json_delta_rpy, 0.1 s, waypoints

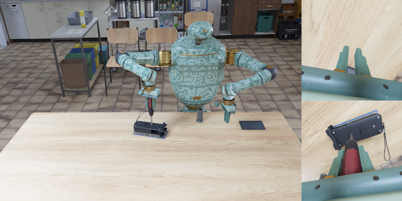R 476 -322 199, -2 1 -100, -38 -92 0, 30. L 481 144 94, 0 0 -100, -99 -17 0, 15. Base. Camera 1987 -254 1078, -87 -4 -48, -2 100 -4

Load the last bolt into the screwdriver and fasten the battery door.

{"right": {"position": {"x": 0.2, "y": -0.1, "z": -3.8}, "rotation": {"roll": -0.2, "pitch": 0.0, "yaw": -0.7}, "grip": 0.00}, "left": {"position": {"x": 0.5, "y": -0.1, "z": 0.1}, "rotation": {"roll": -0.1, "pitch": 0.2, "yaw": 0.1}}, "base": {"forward": 0.0, "left": 0.7, "turn_left": 0.0}}
